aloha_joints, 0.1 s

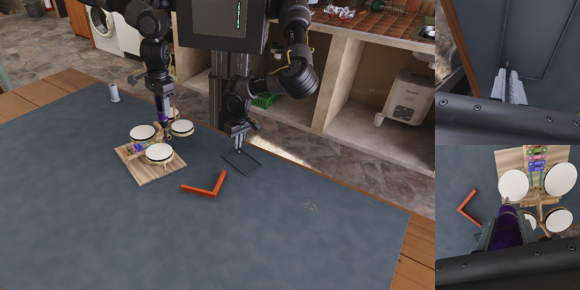R joints 107 13 -113 106 -67 11 35, 490 -103 267, 0 0 -100, -55 -83 0, 35. L joints 74 14 -122 118 -64 -31 63, 321 133 35, 1 -1 -100, 78 -62 1, 8. Torso joints 810. Camera 1305 314 823, -76 -20 -62, -26 96 0
[1.285, 0.248, -2.138, 2.057, -1.112, -0.541, 1.093, 0.08, 1.867, 0.232, -1.971, 1.845, -1.176, 0.190, 0.605, 0.32, 0.810]

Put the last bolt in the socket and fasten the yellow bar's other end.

[1.270, 0.245, -2.142, 2.039, -1.104, -0.547, 1.077, 0.08, 1.869, 0.234, -1.970, 1.848, -1.176, 0.191, 0.606, 0.23, 0.811]
